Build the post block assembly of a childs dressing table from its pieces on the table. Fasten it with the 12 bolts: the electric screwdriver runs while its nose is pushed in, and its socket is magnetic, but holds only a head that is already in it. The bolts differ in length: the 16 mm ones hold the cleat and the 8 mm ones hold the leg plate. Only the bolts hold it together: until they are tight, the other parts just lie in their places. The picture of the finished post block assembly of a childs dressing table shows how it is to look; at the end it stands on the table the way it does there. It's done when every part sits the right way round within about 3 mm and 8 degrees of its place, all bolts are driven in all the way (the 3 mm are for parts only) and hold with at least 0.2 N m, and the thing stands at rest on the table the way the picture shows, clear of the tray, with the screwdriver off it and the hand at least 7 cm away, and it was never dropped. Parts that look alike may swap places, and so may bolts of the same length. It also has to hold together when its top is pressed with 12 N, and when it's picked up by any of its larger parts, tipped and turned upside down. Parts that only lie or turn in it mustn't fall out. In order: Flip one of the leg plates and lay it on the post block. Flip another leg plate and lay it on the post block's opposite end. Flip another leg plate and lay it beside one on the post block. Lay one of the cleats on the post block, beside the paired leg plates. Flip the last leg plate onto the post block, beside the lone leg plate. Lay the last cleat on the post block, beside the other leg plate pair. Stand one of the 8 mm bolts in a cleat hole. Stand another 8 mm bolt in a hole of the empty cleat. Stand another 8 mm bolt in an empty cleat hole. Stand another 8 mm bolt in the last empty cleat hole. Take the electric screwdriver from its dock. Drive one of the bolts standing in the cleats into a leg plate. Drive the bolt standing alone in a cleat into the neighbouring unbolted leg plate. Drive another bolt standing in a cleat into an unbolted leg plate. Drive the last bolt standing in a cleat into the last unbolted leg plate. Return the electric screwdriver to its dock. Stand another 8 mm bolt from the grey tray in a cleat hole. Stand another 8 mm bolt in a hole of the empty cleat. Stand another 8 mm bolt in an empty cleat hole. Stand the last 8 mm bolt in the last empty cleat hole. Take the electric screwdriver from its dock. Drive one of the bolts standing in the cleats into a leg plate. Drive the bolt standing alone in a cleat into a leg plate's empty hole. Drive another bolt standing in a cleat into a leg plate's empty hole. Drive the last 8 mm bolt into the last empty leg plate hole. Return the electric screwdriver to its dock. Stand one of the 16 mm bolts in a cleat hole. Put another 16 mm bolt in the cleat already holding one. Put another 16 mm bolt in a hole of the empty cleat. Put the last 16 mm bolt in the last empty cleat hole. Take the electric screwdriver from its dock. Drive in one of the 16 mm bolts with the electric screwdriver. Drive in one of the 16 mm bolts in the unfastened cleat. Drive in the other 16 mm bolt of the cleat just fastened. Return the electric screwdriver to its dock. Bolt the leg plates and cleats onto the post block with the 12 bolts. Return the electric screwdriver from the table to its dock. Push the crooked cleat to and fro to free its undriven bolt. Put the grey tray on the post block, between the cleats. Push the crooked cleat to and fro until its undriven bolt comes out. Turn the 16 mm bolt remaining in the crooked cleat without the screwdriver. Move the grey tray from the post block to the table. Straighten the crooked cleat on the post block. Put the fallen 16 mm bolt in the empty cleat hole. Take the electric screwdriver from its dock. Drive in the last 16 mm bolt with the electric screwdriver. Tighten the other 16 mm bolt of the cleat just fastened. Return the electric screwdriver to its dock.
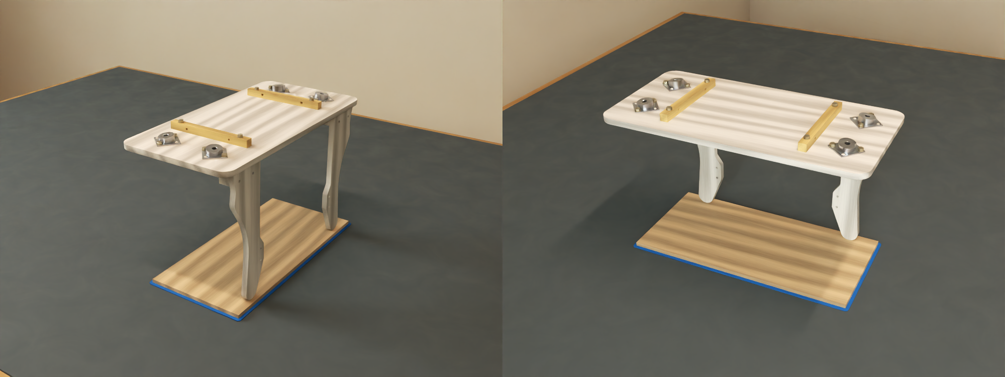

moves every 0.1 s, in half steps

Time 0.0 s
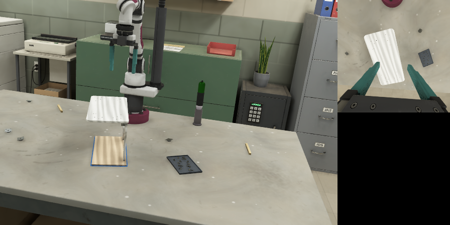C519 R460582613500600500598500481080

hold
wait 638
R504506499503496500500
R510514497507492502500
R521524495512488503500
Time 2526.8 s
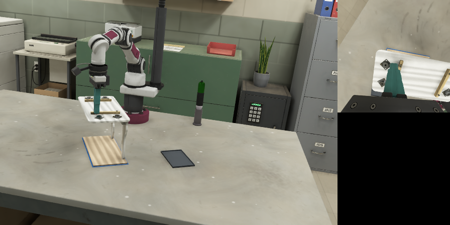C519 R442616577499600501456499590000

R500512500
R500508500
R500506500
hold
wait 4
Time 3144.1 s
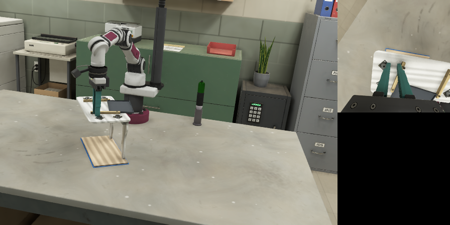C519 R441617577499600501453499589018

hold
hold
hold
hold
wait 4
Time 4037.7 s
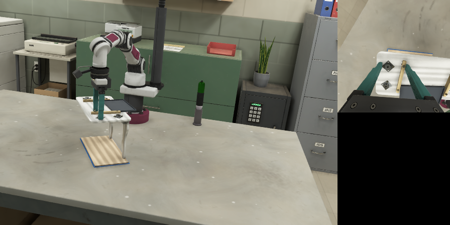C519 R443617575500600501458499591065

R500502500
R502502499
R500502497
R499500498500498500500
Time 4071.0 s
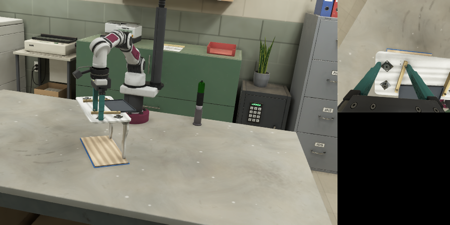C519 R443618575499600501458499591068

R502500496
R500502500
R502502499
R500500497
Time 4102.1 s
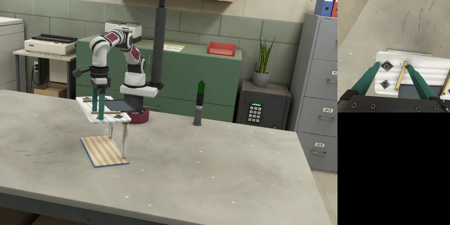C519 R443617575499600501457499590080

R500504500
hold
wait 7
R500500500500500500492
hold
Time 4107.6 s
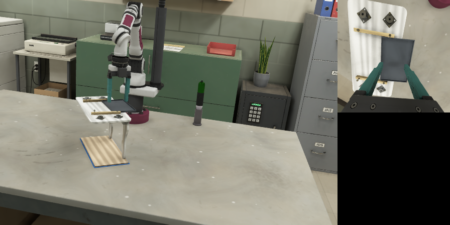C519 R457612609499600499589501546060

R506504511
R501514502
R500518500502500499500
R500516500
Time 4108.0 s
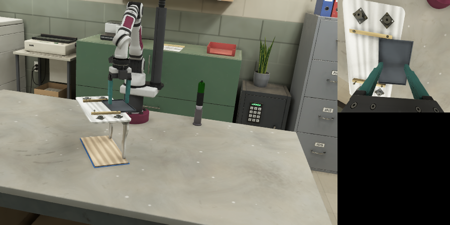C519 R458615610500600500589500546060

R500514500
R502512499
R502508499
hold
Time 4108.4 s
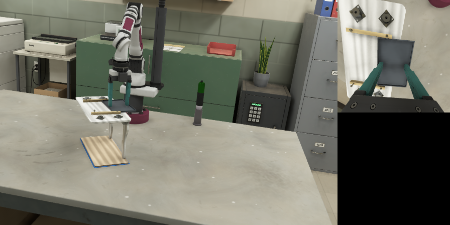C519 R458617610500600500589500546060

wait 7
R498500501
R498500501500500500520
hold
hold
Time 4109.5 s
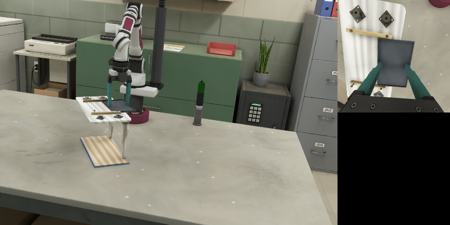C519 R458617610500600500589500546068

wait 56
R499500498
R499500498500498500500
R498500497500496500500
R496500498500494500500
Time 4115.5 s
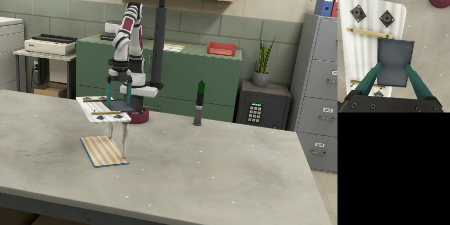C519 R458617610500600500588500547070

R494500499500492500500
R493500498500490500500
R493500498500490500500
hold
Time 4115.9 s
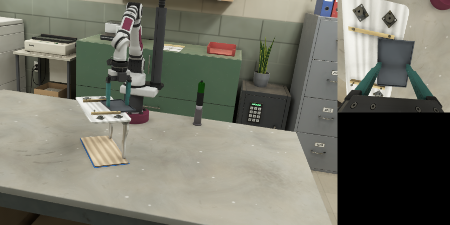C519 R457617610500600500587500549070

hold
hold
hold
R494500499
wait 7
R494500499500492500490
hold
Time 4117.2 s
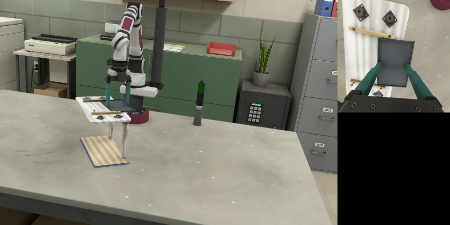C519 R457617610500600500587500549070

hold
hold
R500498500
R500490500
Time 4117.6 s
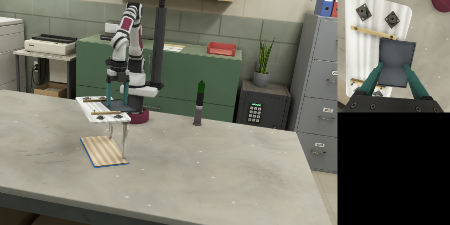C519 R456617610500600500586499552060

R500482500
R500478500
R502482499500482500500
R502490499500440500500
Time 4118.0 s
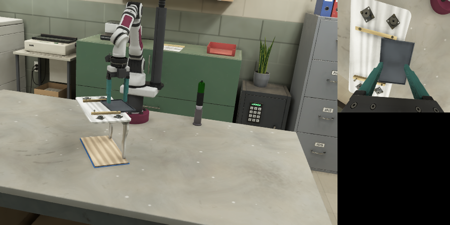C519 R456613610500600500583500556060

R500498500501406502460
R498500501500390500460
R500500500500386500460
R500500500500388500460
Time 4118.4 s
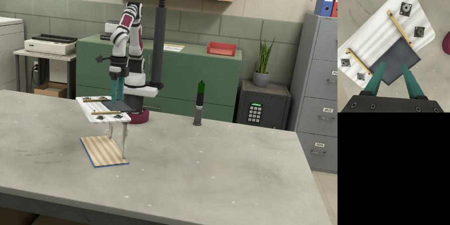C519 R456613610500600501523499597040

R493500488498400501460
R480498460498432501500
R468498434500458500500
R464500422500470500500
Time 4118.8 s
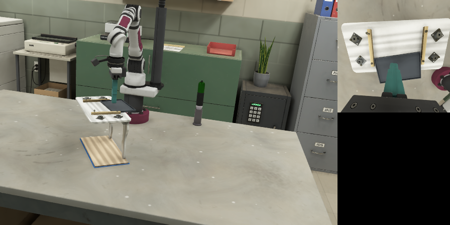C519 R453612602499600501470498595000

R462500419498474501500
R462500419497474500500
R462502421497472500500
R463502420498472501500
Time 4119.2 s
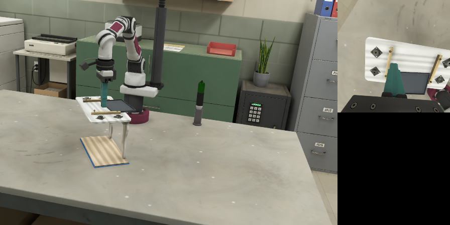C519 R445612585500600502451498587000

R469502431498476501500
R483502460
R494506485
R498512494
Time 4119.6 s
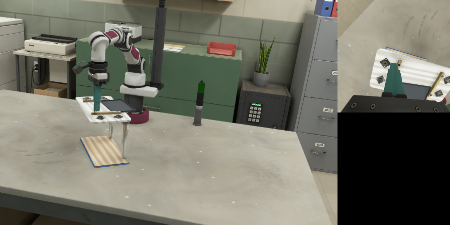C519 R442613576499600502442498582000

R498518497
R500516500
R500512500498500501500
R502510499
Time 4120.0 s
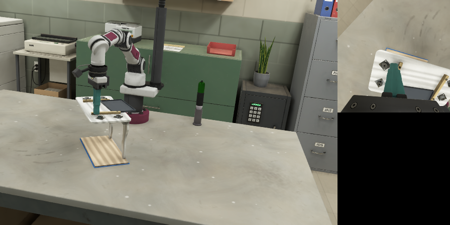C519 R442616576499600501442498582000

R502508499
hold
hold
hold
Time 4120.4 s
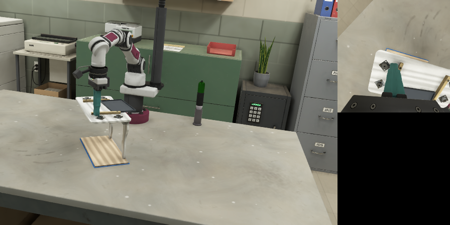C519 R442617576499600501442499582000

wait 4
R500500500500500500528
hold
hold
R498502501
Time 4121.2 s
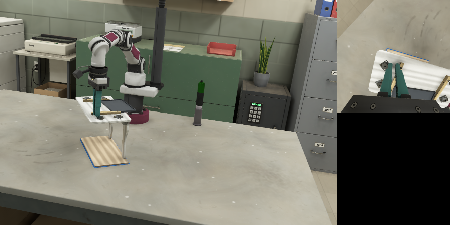C519 R442617576499600501442499582012

hold
R500502500
hold
hold
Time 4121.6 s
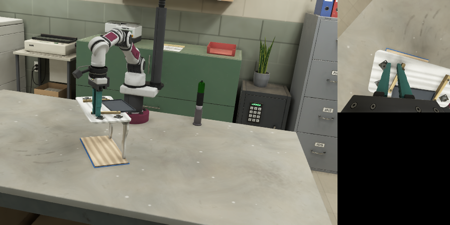C519 R442617576499600501443499582017

hold
hold
hold
hold
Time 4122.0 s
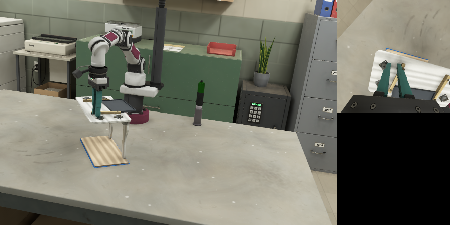C519 R442617576499600501443499582017

hold
hold
hold
hold
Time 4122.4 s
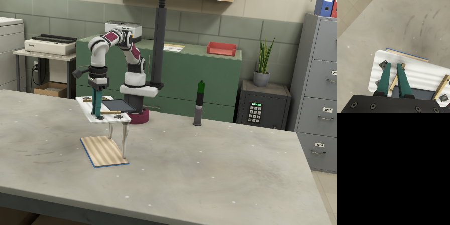C519 R442617576499600501443499582017

hold
hold
hold
hold
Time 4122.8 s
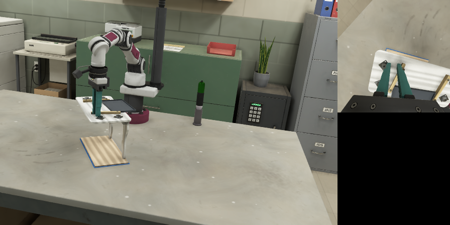C519 R442617576499600501443499582017

hold
hold
hold
hold
